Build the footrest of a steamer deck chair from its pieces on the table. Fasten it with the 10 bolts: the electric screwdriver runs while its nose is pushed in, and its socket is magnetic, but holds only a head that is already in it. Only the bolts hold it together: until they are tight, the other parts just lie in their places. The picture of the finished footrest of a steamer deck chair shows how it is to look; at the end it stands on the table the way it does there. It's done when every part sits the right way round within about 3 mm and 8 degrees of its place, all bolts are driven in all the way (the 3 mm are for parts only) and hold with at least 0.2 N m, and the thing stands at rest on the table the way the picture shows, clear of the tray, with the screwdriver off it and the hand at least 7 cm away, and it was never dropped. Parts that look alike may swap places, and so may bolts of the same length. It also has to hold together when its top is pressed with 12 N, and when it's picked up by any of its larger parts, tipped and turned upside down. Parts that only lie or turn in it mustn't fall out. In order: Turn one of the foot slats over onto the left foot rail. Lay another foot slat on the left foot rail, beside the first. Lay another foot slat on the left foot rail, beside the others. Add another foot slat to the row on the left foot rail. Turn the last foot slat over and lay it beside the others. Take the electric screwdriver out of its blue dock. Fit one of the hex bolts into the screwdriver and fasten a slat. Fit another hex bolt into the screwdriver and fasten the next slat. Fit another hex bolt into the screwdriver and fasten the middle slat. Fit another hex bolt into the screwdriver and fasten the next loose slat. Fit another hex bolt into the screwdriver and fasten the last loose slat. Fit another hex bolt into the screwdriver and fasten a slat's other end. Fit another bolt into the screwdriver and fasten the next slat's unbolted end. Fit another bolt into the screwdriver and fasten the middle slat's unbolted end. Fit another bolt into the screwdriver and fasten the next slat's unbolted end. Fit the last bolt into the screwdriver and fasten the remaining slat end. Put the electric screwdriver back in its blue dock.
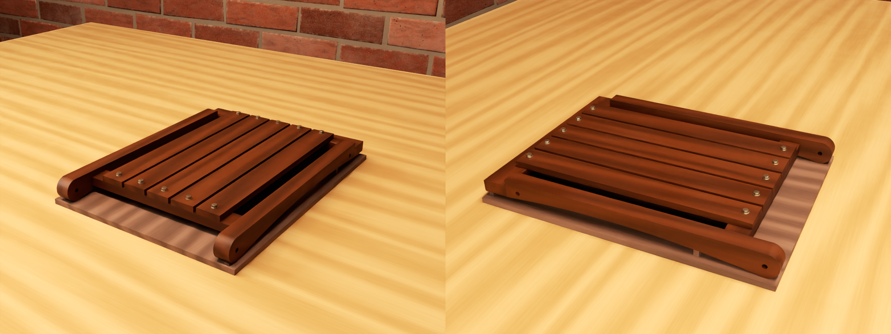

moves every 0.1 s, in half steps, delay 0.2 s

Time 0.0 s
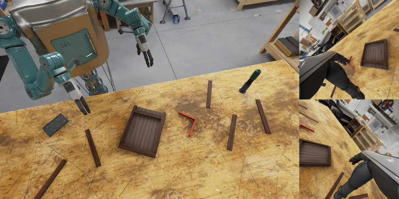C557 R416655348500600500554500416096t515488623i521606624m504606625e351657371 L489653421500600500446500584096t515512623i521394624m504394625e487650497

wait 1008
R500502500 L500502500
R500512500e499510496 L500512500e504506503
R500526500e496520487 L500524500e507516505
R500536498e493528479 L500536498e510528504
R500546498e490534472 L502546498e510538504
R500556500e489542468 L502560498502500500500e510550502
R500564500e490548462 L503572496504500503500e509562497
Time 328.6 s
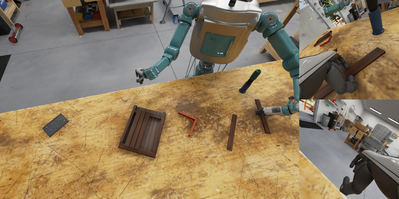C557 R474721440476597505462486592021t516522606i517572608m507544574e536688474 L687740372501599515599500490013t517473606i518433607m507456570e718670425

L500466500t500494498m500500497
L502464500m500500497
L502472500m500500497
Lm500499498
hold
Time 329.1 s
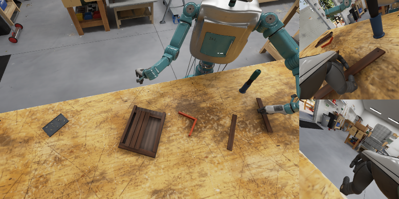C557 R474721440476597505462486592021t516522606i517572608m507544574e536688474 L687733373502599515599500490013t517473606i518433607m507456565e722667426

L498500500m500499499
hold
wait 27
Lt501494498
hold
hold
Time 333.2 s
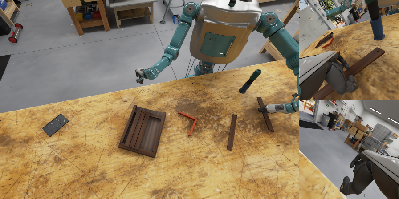C557 R474721440476597505462486592021t516522606i517572608m507544574e536688474 L687732373501599515599500490013t518473606i518433607m507455563e722666426

L486468498501492504500
L483460495503490507500
L483458495503488509500
L484466497503490507500
L490476498501492504500
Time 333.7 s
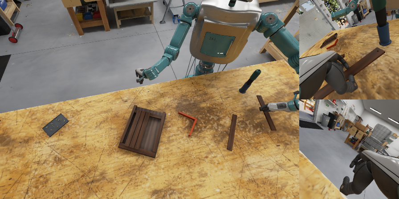C557 R474721440476597505462486592021t516522606i517572608m507544574e536688474 L683723372496599516600505498013t518473606i518433607m507455563e724664427

L494488499
L498496500
hold
hold
hold
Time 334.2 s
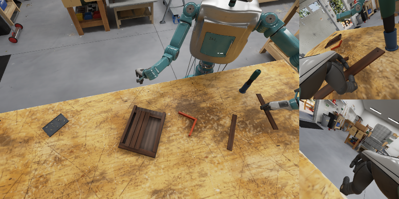C557 R474721440476597505462486592021t516522606i517572608m507544574e536688474 L682720371493598517600507501013t518473606i518433607m507455563e726663428

hold
hold
hold
Lt500493497
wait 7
B503497498
B508491494
B514484489
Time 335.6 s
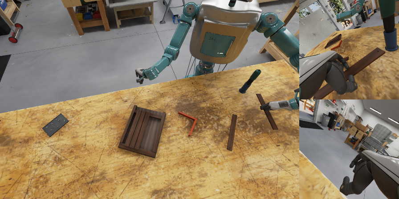C557 R474721440476597505462486592021t516522606i517572608m507544574e536688474 L682720371493598517600507501013t517472606i518433607m507455563e725663427

B520477484
B526471480
B530465477
B534460473
B537456470
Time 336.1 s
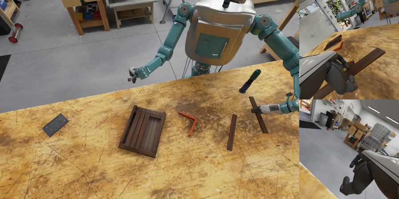C557 R455720444476597506467486593021t516522606i517572608m507544574e516688474 L659720363494598517600507496013t517472606i518433607m507455563e702663415

B540453468
B542451466
B544448465
B545447464
B545447464
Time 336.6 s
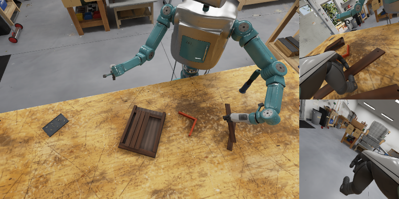C557 R415721454477597509479486597021t516522606i517572608m507544574e478688477 L608720350496598518598507484013t517472606i518433607m507455563e655663396

B544448465
B542450466
B540452468
B538455470
B535460472
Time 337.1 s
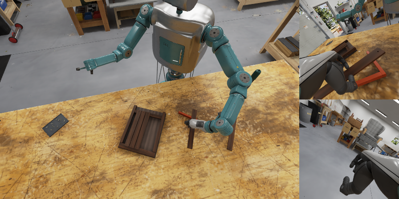C557 R372721472478597512492486599021t516522606i517572608m507544574e439688486 L549720343499598518595507471013t517472606i518433607m507455563e603663382

B531465475
B526470479
B521476484
B516482488
B510489492
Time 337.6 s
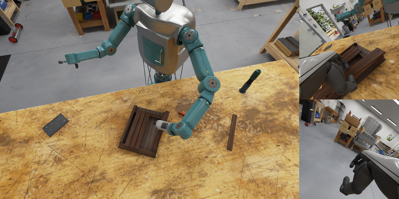C557 R344721488480597514501486599021t516522606i517572608m507544574e413688495 L508720342501598518592506462013t517472606i518433607m507455563e568663376

B504495496
hold
hold
hold
hold
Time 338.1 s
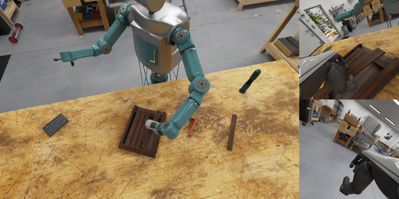C557 R338721491480597514503486599021t516522606i517572608m507544574e409688496 L499720343501598518591507460013t517472606i518433607m507455563e562663376

hold
hold
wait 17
Li500506498
hold
hold
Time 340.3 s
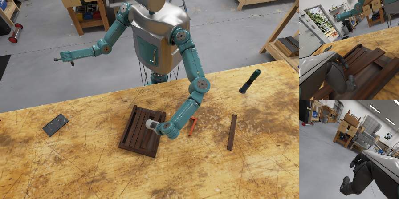C557 R338721491480597514503486599021t516522606i517572608m507544574e409688496 L499720343501598518591507460013t517472606i518433607m507455563e562663376

Li501506498
hold
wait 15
Lt500494498
hold
hold
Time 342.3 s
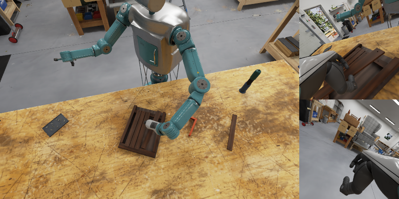C557 R338721491480597514503486599021t516522606i517572608m507544574e409688496 L499720343501598518591507460013t517472606i517433608m507455563e562663376

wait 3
L498500500500498500500
L492500501502496502500
L486502502503492505500
L477510504507488505500
L473518506507486505500
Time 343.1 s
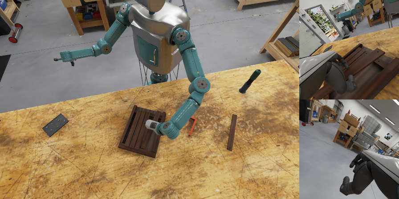C557 R338721491480597514503486599021t516522606i517572608m507544574e409688496 L498720343499598519592508462013t517472606i517433608m507455563e562664376

L473524506505486507500
L481524503503488505500
L492520501502494502500
L498512500
hold
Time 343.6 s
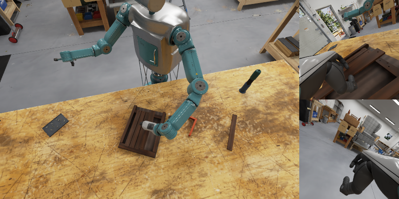C557 R338721491480597514503486599021t516522606i517572608m507544574e409688496 L492725344493597523595514473013t517472606i517433608m507455563e561668377

hold
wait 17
Lt500494498
hold
hold
hold
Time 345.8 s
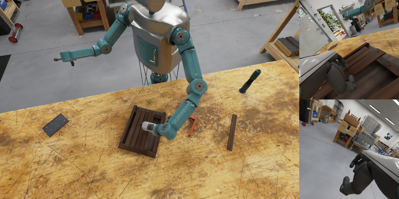C557 R338721491480597514503486599021t516522606i517572608m507544574e409688496 L492726344492597523595514473013t517472606i517433608m507455563e560668377

hold
hold
hold
Li501506497
hold
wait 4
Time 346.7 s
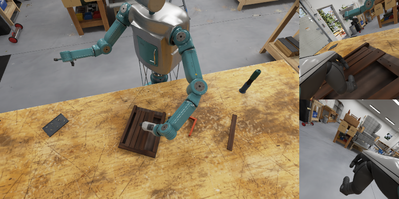C557 R338721491480597514503486599021t516522606i517572608m507544574e409688496 L492726344492597523595514473013t517473606i517433607m507455563e560668377

hold
hold
hold
Li501506498
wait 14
L500508500
L502524500
L502528500
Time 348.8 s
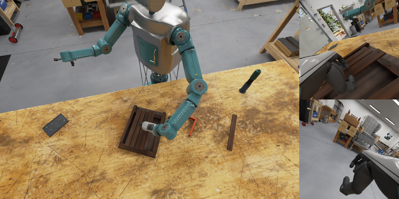C557 R338721491480597514503486599021t516522606i517572608m507544574e409688496 L492727344492597523595514473013t517473606i517433608m507455563e560668377

L500522500
L500510500
hold
L500500500
hold
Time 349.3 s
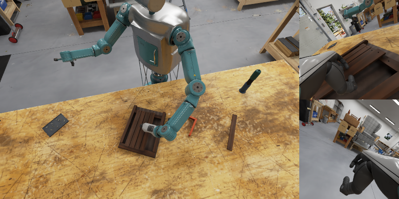C557 R338721491480597514503486599021t516522606i517572608m507544574e409688496 L492731344492597523595514473013t517473606i517433608m507455563e559670377

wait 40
L500502500
L500504500
L500506500
hold
hold
hold
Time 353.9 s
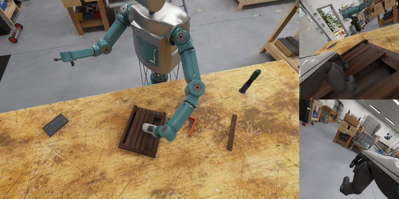C557 R338721491480597514503486599021t516522606i517572608m507544574e409688496 L492732344492597523595514473013t517473606i517433608m507455563e558671378

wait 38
Lt501495498i501504498
Lt500499500i500501500
Lt500501500i500499500
Lt500502500i500498500
Lt500503500i500497500
Lt499504500i499496500m500501504
Lm500502507
Lt500502500m500502507
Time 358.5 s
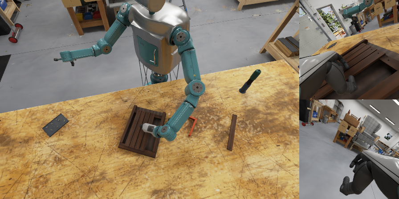C557 R338721491480597514503486599021t516522606i517572608m507544574e409688496 L492732344492597523595514473017t517475606i517431608m507455563e558671378

Lm500500506
Lm500499504
Lm500499503
hold
hold
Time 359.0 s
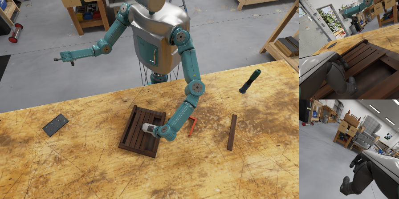C557 R338721491480597514503486599021t516522606i517572608m507544574e409688496 L492732344492597523595514473020t516477606i517429608m507456573e558671378

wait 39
L498500500
L496496499
L498490502
L500478502
L500464500
L500456500
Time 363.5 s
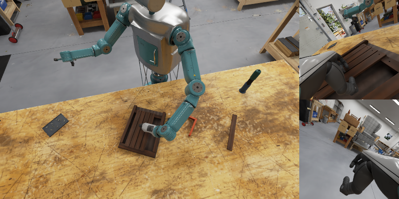C557 R338721491480597514503486599021t516522606i517572608m507544574e409688496 L492730344492597523595514473020t517477606i517429608m507456574e559670377

L500456500
L502466500
L500482500
hold
hold
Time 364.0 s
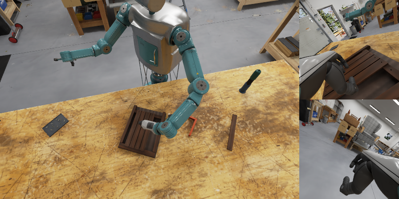C557 R338721491480597514503486599021t516522606i517572608m507544574e409688496 L492721344492597523595514473020t517477606i517429608m507456574e562666377

hold
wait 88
R500496500
R500476500e507494485
R498450500e509488469
R500436498e510482465
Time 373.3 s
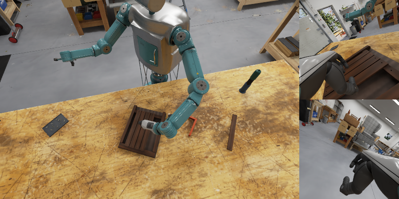C557 R338719492480597514503486599021t516522606i517572608m507544574e410687495 L492721344492597523595514473020t517477606i517429608m507456574e562666377

R500434500e506478466
R500434500e503474470
R500438500e501472472
R500458500
R500484500
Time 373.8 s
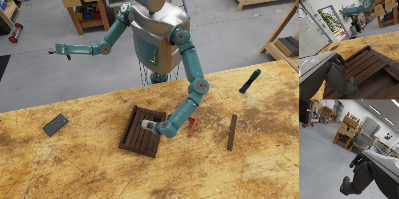C557 R338702491480597514503486599021t516522606i517572608m507544574e411681487 L492721344492597523595514473020t517477606i517429608m507456574e562666377

hold
hold
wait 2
R498502502498498500500
R493504503494492497500
R487506506492488497500e493510515
